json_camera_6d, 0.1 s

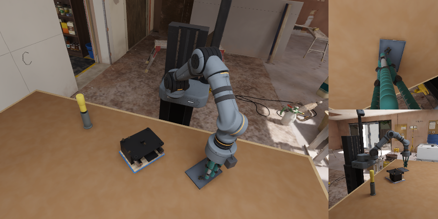R 189 270 731, -8 78 62, -99 -14 4, 15. Base. Camera 704, 8 -77 -63
{"arm": {"position": [0.189, 0.270, 0.731], "rotation": [-0.116, 0.613, -0.782, -0.990, -0.137, 0.040], "gripper": 0.015}, "base": [0.000, 0.000, 0.000]}

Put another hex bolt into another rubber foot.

{"arm": {"position": [0.171, 0.238, 0.709], "rotation": [-0.164, 0.584, -0.795, -0.971, -0.238, 0.025], "gripper": 0.010}, "base": [0.000, 0.000, 0.000]}
